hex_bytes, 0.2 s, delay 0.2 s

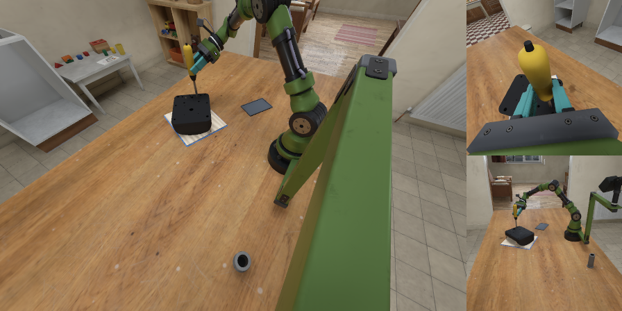R -174 318 690, -75 53 -40, -48 -1 88, 33. Camera 537, 0 81 59, 100 0 0

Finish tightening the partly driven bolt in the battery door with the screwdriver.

800800800800800800FEB
